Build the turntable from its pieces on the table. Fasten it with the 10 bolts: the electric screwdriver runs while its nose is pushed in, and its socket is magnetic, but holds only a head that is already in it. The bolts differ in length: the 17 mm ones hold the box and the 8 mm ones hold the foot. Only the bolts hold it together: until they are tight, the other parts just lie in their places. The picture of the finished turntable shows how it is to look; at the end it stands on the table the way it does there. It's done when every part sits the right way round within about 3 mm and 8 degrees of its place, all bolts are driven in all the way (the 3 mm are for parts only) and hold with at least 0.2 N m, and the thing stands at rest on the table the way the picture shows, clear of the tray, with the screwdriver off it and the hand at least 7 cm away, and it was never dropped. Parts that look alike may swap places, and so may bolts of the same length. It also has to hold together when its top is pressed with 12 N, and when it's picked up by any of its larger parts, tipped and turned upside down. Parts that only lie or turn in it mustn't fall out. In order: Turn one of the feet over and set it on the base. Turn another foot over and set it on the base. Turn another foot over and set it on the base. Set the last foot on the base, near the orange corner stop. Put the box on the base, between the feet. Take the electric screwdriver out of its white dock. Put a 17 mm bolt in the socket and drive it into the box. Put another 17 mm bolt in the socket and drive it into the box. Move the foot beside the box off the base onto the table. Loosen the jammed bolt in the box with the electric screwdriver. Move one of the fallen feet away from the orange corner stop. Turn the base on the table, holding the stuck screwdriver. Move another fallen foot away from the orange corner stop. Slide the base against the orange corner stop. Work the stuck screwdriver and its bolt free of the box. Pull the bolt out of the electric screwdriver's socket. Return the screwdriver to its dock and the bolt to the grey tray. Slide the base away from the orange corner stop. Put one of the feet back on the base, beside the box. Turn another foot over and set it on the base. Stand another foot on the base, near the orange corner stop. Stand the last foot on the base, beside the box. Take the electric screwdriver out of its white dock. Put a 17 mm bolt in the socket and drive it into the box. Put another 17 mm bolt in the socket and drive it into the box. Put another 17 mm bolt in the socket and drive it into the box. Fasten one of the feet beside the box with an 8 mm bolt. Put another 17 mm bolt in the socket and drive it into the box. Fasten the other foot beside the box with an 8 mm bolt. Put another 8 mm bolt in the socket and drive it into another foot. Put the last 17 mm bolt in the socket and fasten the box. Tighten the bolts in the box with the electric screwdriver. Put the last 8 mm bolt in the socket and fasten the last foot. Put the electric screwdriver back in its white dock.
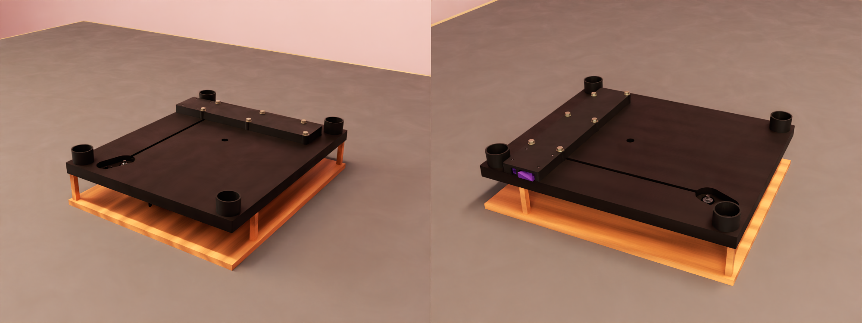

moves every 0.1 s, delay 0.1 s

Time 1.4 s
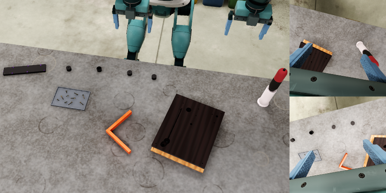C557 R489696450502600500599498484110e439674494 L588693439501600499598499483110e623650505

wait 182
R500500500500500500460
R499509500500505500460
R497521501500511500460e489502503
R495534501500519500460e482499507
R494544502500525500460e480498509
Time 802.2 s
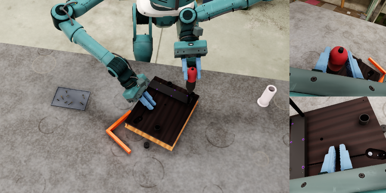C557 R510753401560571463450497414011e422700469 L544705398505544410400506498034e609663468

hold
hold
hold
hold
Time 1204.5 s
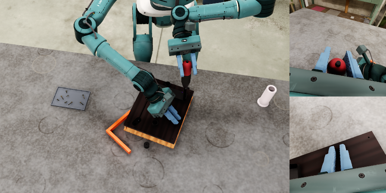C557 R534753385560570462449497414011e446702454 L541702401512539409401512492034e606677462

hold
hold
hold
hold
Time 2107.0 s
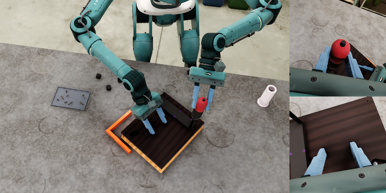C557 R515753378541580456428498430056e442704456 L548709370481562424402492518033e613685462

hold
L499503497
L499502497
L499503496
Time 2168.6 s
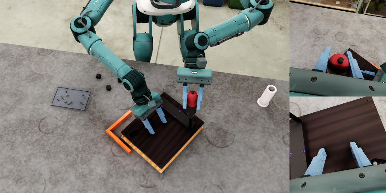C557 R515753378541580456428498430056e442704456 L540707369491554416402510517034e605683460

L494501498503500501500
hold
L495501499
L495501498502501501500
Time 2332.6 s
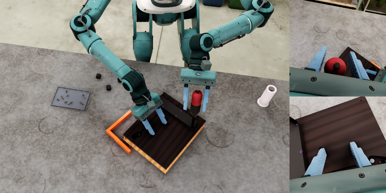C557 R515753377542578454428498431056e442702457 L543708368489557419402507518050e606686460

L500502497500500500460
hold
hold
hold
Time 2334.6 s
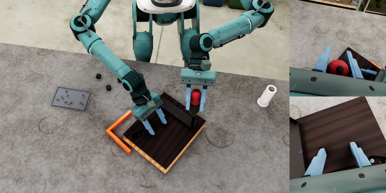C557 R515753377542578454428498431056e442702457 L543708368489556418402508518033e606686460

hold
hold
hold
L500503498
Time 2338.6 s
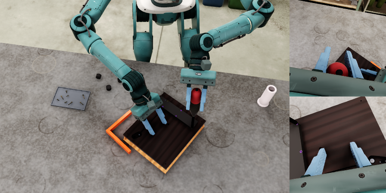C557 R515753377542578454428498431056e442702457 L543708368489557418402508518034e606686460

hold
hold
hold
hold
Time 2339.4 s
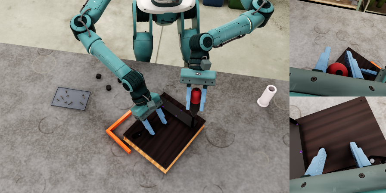C557 R515753377542578454428498431056e442702457 L543707368490556418402508518033e606686460

hold
hold
hold
hold
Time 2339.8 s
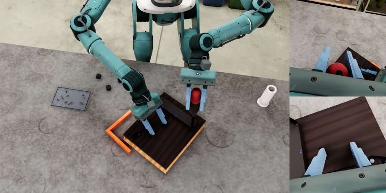C557 R515753377542578454428498431056e442702457 L543707368489556418402508518033e606686460

hold
hold
hold
hold
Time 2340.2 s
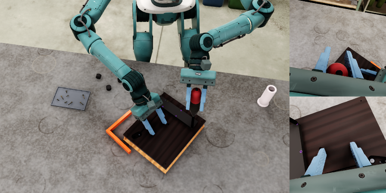C557 R515753377542578454428498431056e442702457 L543707368489556418402508518033e606686460

hold
hold
hold
hold
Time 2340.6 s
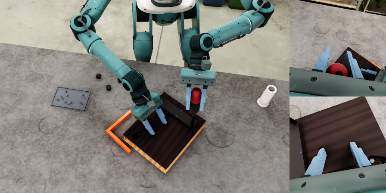C557 R515753377542578454428498431056e442702457 L543707368489557418402508518034e606686460

hold
hold
hold
hold
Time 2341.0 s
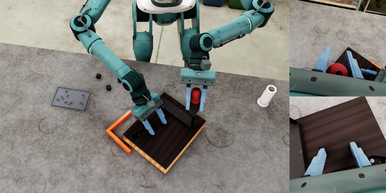C557 R515753377542578454428498431056e442702457 L543708368489557418402508518033e606686460

hold
hold
hold
hold
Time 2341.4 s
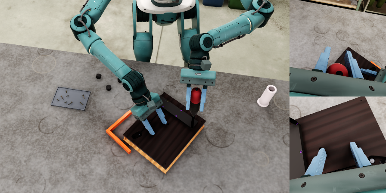C557 R515753377542578454428498431056e442702457 L543708368489557418402508518034e606686460

hold
hold
hold
hold
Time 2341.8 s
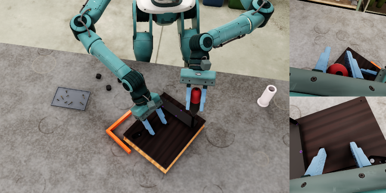C557 R515753377542578454428498431056e442702457 L543708368489556418402508518034e606686460

hold
hold
hold
hold
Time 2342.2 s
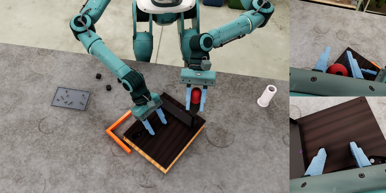C557 R515753377542578454428498431056e442702457 L543708368490556418402508518034e606686460

hold
hold
hold
hold
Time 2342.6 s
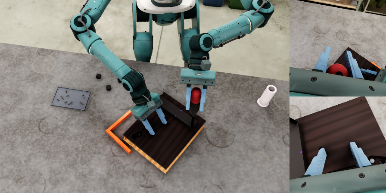C557 R515753377542578454428498431056e442702457 L543708368489556418402508518033e606686460

hold
hold
hold
hold
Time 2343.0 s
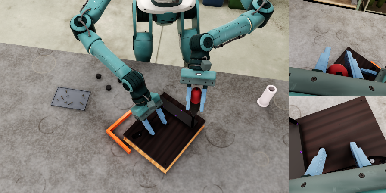C557 R515753377542578454428498431056e442702457 L543708368489557418402508518034e606686460

hold
hold
hold
hold
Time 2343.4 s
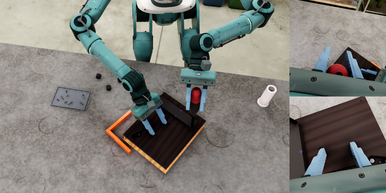C557 R515753377542578454428498431056e442702457 L543708368489556418402508518034e606686460

hold
hold
hold
hold
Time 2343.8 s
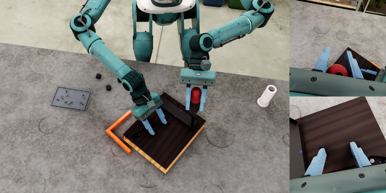C557 R515753377542578454428498431056e442702457 L543708368489556418402508518034e606686460

hold
hold
hold
hold
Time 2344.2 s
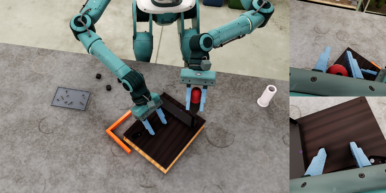C557 R515753377542578454428498431056e442702457 L543708368489556418402508518034e606686460

hold
hold
hold
hold
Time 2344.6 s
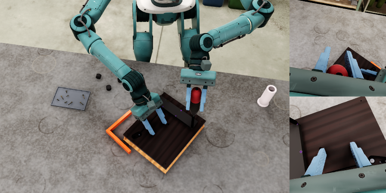C557 R515753377542578454428498431056e442702457 L543708368489556418402508518034e606686460

hold
hold
hold
hold
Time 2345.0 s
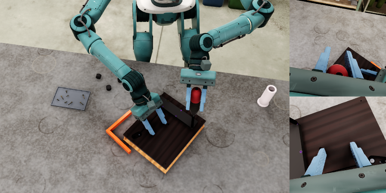C557 R515753377542578454428498431056e442702457 L543708368489557418402508518034e606686460

hold
hold
hold
hold
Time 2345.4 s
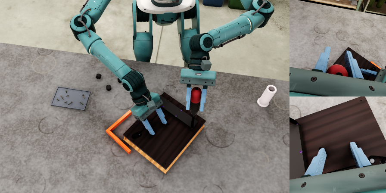C557 R515753377542578454428498431056e442702457 L543708368489556418402508518034e606686460

hold
hold
hold
hold
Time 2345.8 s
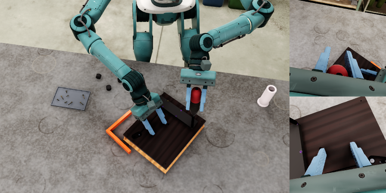C557 R515753377542578454428498431056e442702457 L543708368489556418402508518034e606686460

hold
hold
hold
hold
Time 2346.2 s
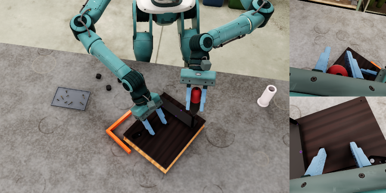C557 R515753377542578454428498431056e442702457 L543708368489556418402508518033e606686460

hold
hold
hold
hold
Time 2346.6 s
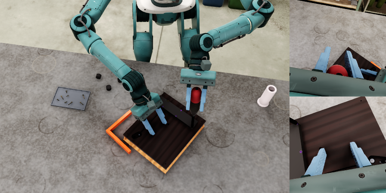C557 R515753377542578454428498431056e442702457 L543708368489557419402508519034e606686460

hold
hold
hold
hold
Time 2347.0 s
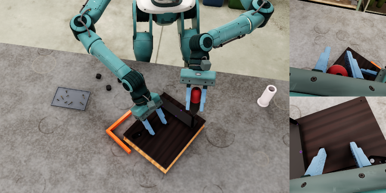C557 R515753377542578454428498431056e442702457 L543708368489556418402508518034e606686460

hold
hold
hold
hold
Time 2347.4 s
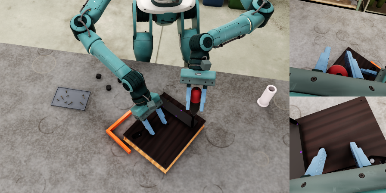C557 R515753377542578454428498431056e442702457 L543708368489557418402508518034e606686460

hold
hold
hold
hold
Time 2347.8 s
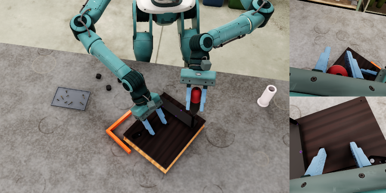C557 R515753377542578454428498431056e442702457 L543708368489557418402508518034e606686460

hold
hold
hold
hold
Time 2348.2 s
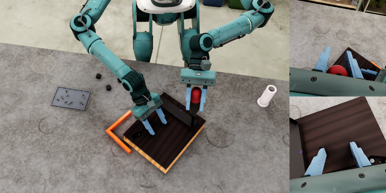C557 R515753377542578454428498431056e442702457 L543708368489556418402508518033e606686460

hold
L499501499
L499500499
L500499499500500500500
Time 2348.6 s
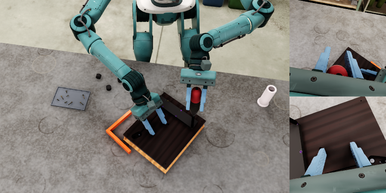C557 R515753377542578454428498431056e442702457 L543708368490556418402508518034e606686460

L500499499501500500518
hold
L499499500501500500500
hold
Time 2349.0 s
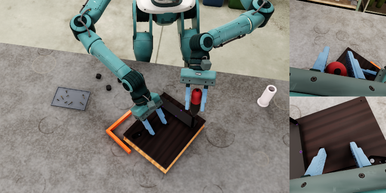C557 R515753377542578454428498431056e442702457 L543707368489556418402508519048e606686460

L501502497
hold
hold
hold
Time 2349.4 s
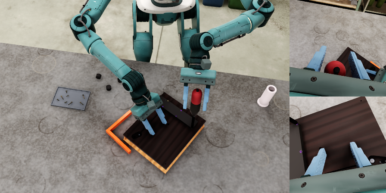C557 R515753377542578454428498431056e442702457 L543707368489557418402508519052e606686460

L501503500499500500500
L502503504497500501500
L502504506496500501500
L501504507496500501500
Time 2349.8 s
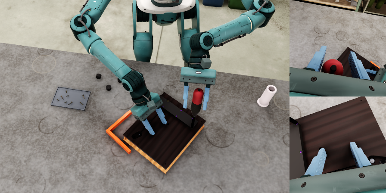C557 R515753377542578454428498431056e442702457 L543707370489554416402508518052e609687461

L501504505497500501500
hold
hold
hold
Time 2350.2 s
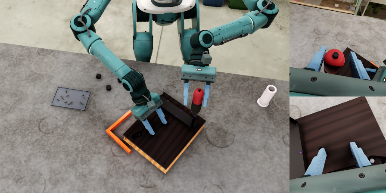C557 R515753377542578454428498431056e442702457 L544708372488550414402507518052e611688461

hold
hold
hold
hold
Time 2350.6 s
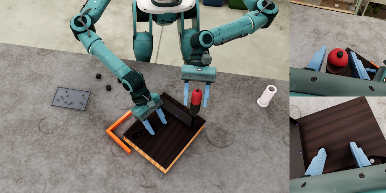C557 R515753377542578454428498431056e442702457 L544708372488550414402507518052e611688461

hold
hold
hold
hold
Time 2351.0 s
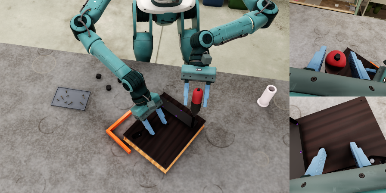C557 R515753377542578454428498431056e442702457 L544708372488550414402507518052e611688461

L501502497500500501500
L502502496
L504502496501500502500
L504502496
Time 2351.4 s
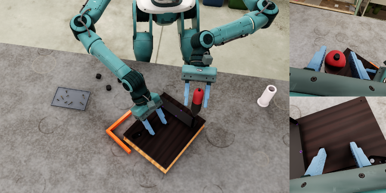C557 R515753377542578454428498431056e442702457 L544707372488550414402506518052e612689461

L502502497501500501500
hold
hold
L500502498500500500460
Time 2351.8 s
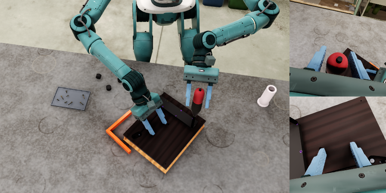C557 R515753377542578454428498431056e442702457 L545708371487551415402505518052e612689462

L500502498500500500460
L500502498501500500463
hold
hold
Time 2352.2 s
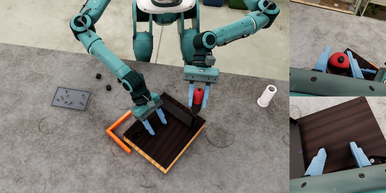C557 R515753377542578454428498431056e442702457 L545708371487551415402504518034e612689461

hold
hold
hold
hold
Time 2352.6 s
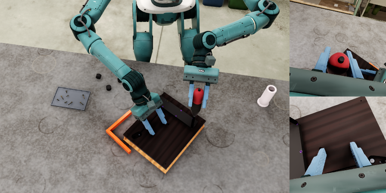C557 R515753377542578454428498431056e442702457 L545707371486550415402504518034e612689462

hold
hold
hold
hold
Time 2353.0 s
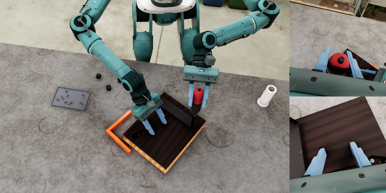C557 R515753377542578454428498431056e442702457 L545707371486550415402504518034e612689462

L500503499
hold
hold
hold
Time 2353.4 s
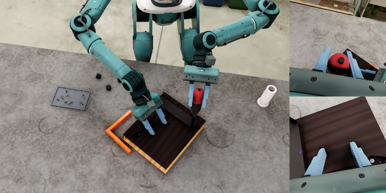C557 R515753377542578454428498431056e442702457 L545707371487550414402504518033e612689462

hold
hold
hold
hold
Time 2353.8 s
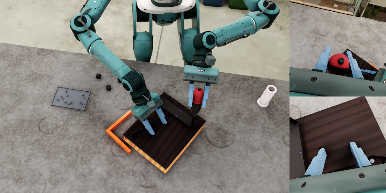C557 R515753377542578454428498431056e442702457 L545707371486550414402504518034e613689462

hold
L500502499
L500503499
hold
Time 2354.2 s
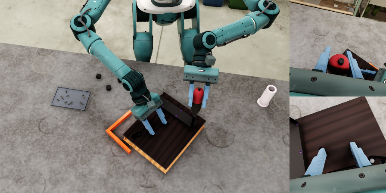C557 R515753377542578454428498431056e442702457 L545707371486550414402504518034e612689462

hold
hold
hold
hold
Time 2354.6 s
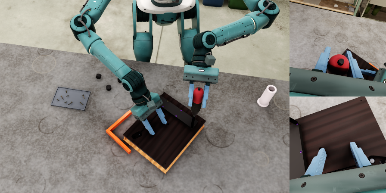C557 R515753377542578454428498431056e442702457 L545707371486550415402504518033e612689462

hold
hold
hold
hold
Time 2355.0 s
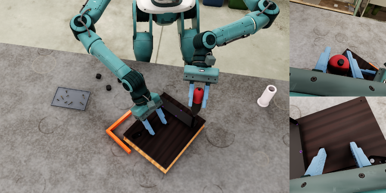C557 R515753377542578454428498431056e442702457 L545707371486550414402504518034e612689462

hold
L500503499
hold
hold
